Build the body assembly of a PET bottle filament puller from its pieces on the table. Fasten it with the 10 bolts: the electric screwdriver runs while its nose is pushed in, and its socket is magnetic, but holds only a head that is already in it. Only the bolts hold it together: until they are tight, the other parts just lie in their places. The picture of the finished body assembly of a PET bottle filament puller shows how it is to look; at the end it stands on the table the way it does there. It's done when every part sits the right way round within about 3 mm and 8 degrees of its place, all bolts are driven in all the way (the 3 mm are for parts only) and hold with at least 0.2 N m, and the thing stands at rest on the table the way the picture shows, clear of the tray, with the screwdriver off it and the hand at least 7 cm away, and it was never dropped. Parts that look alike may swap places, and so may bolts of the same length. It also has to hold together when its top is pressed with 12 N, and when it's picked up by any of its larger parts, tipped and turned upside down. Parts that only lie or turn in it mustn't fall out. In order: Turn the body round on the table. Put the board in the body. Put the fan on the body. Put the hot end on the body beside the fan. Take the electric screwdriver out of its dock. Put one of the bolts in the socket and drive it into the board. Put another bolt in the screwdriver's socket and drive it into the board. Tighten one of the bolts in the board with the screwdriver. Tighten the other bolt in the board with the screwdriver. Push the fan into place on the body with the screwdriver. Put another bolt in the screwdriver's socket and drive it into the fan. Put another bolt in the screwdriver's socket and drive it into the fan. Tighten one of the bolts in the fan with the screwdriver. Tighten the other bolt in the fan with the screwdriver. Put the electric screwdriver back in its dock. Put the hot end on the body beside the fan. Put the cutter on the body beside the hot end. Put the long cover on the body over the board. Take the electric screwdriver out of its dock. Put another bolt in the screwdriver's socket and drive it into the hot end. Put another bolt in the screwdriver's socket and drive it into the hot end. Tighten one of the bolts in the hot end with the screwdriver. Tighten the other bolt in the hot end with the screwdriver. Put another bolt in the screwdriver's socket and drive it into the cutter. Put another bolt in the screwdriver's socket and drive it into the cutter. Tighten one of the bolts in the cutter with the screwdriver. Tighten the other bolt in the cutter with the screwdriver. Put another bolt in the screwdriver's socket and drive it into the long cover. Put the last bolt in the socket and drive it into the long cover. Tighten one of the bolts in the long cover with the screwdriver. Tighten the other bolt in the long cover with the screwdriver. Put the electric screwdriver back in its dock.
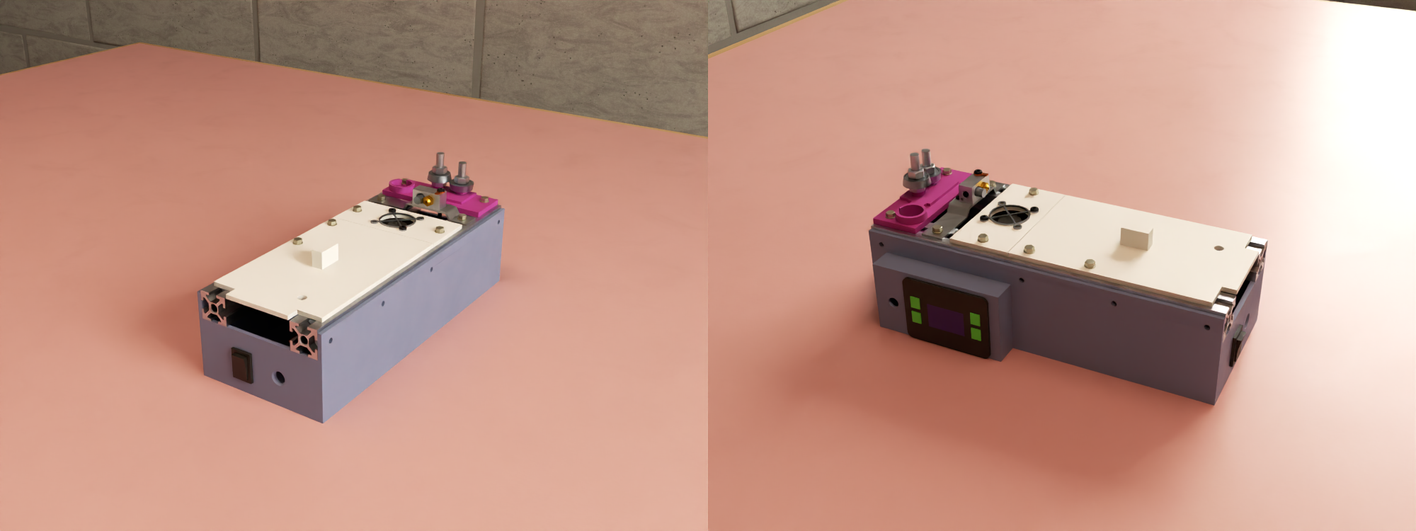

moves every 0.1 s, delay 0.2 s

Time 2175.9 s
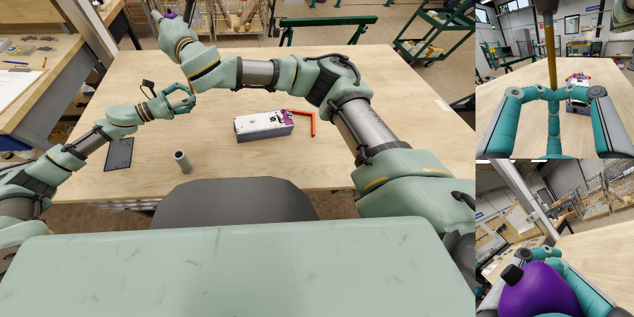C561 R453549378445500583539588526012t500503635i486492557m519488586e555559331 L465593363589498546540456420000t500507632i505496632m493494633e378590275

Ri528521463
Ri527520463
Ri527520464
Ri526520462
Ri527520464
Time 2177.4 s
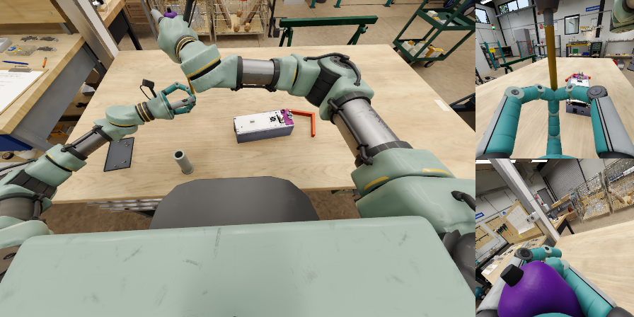C561 R453549378445500583539588526012t500503635i486492557m519488586e555559331 L466593363589498546540456420000t500507632i505496632m493494633e378590275

Ri528521463
Rt500502499
hold
Ri527521461
Ri529521464
Ri528521463
Ri527521463
Ri526520462
hold
Rt500501499
Ri529521463
Ri527521461
Ri529521464
Rt500502499i528521463
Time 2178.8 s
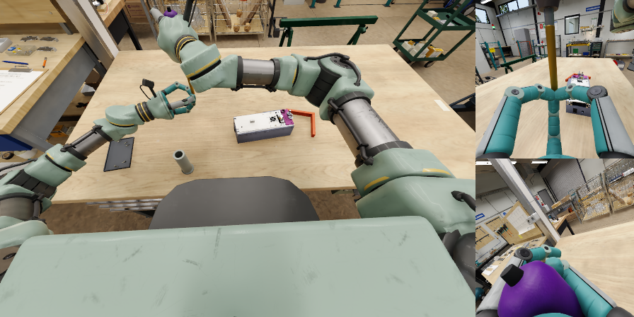C561 R453548378445499584538588526012t500503636i486492557m519488586e555559331 L465593363589498546540455420000t500507632i505497632m493494633e378590275

Ri527520463
Ri527520464
Rt500503499i526520462
Ri529521463
Ri527521461 Lt500498499i498502497m503504497
Li499501498m503503498
Ri529521464 Lt500499500m502503499
Ri528521464 Li500501499
Ri527520464 Lm501503499
Li500500499
Ri526520462
Ri527521464 Lt501500500
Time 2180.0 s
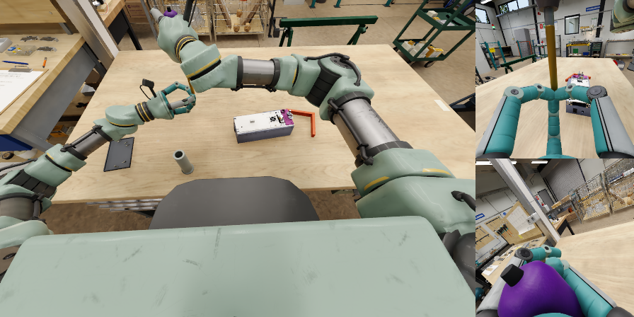C561 R453548378445499584538588526012t500503636i486492557m519488586e555559331 L465593363589498546540455420000t500507632i505496632m493494633e378590275

hold
Ri529522463 Lm501502499
Ri528521463
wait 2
R502496499i527521461
R502493499i529521464
R502489499t500502499i528521463
R501487499501500500500i527521463
R501485498i526520462
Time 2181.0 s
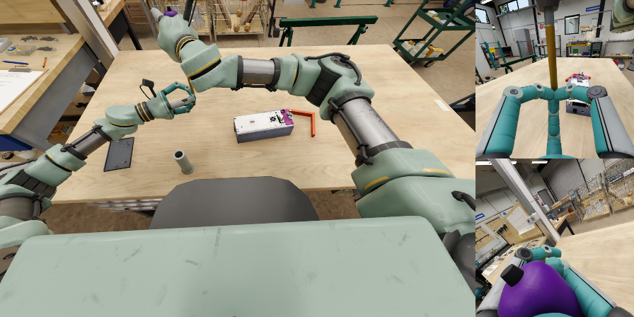C561 R453548378445499584538589526012t500503636i486492557m519488586e555558331 L465592363589498546540456420000t500507632i506496632m493494633e378590275

R501485498 L501499498
Ri527521464
Ri527521461
Ri529521464
Ri528521463
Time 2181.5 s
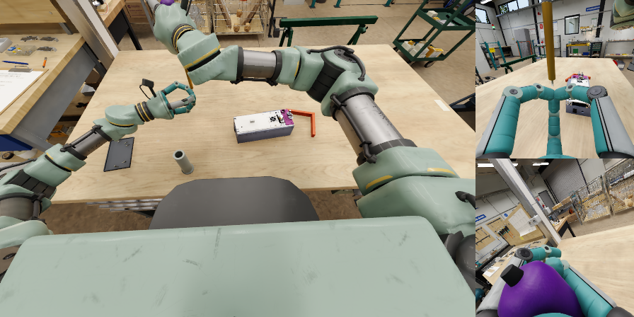C561 R453543378445498584538588527012t500503636i486492557m519488586e555555331 L465592363589498546540455420000t500507632i506496632m493495633e377590275

Ri527521463
Ri526520462
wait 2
Ri529522463
Ri527521461
Ri529521464
Ri528521463
Ri527521463
Ri526520462
R502496499
hold
R501495499t500501499i529522463
